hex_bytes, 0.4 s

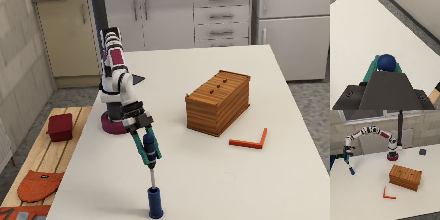R -96 743 1029, 30 87 -40, -80 0 -60, 34. Camera 975, -4 49 87, 100 8 0

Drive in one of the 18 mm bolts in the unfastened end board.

7525DB57D7FC6CB9E4FFF
